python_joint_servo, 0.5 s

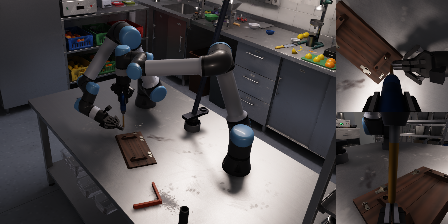R joints -10 26 118 79 43 17, 418 -169 827, -48 83 -28, 86 51 2, 2. L joints 47 22 76 99 89 71, 407 -147 1018, 0 -1 -100, 41 -91 1, 32. Camera 1267 1269 1892, -56 -67 -50, -79 62 5
right.servo_j([-0.178, 0.459, 2.063, 1.374, 0.750, 0.295])
right.gripper.move(0.002)
left.servo_j([0.816, 0.387, 1.335, 1.733, 1.561, 1.237])
left.gripper.move(0.032)

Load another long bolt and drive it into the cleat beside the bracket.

right.gripper.move(0.010)
left.servo_j([0.816, 0.387, 1.334, 1.731, 1.561, 1.237])
left.gripper.move(0.023)
